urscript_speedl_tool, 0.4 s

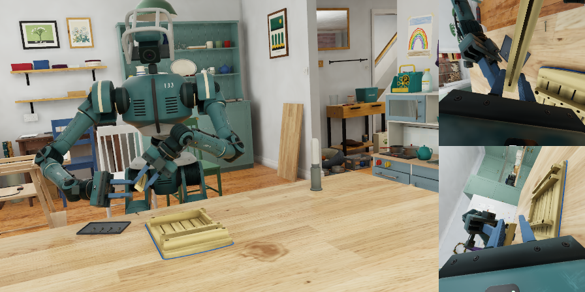R -313 310 1192, 95 -4 -30, -11 87 -47, 30. L -279 307 1233, -70 71 -8, 71 70 9, 27. Base. Camera 447, -1 16 99, 100 8 0

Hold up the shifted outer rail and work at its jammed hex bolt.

speedl(in_tool([0.019, -0.015, -0.017, 0.00, 0.00, 0.00]), a=5) # right
rq_move(185) # right
speedl(in_tool([0.000, 0.000, 0.000, 0.00, 0.00, 0.00]), a=5) # left
rq_move(254) # left
set_base([0.000, 0.000, 0.000])
